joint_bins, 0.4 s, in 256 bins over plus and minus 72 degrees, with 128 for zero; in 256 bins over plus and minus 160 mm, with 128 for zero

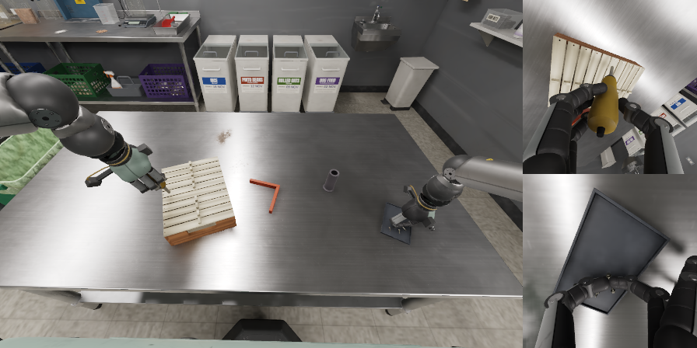R joints 91 61 -126 79 -54 7 -166, 501 -508 3, 1 0 -100, 10 -99 0, 0, tips 0 -9 129, 23 103 129, 0 6 131, -23 100 131. L joints 131 63 -128 128 -69 -7 8, 511 322 256, 39 3 -92, 73 60 33, 30, tips 0 19 144, 23 -13 144, 0 -29 146, -23 -14 145. Torso joints 733. Base. Camera 133 1 697, 66 1 -75, 2 -100 0

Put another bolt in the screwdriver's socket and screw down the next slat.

125 128 130 127 128 127 127 0 128 129 126 128 124 132 128 124 125 128 124 132 116 145 140 129 143 135 132 31 128 128 128 128 128 128 128 128 128 128 128 128 133 128 128 128
